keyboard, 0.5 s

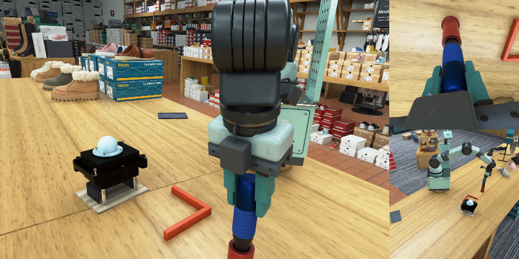R 85 215 334, 12 98 17, -80 0 60, 34. Camera 389, 1 32 95, 100 -4 0

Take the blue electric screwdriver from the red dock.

> a2 r60 w1 x10
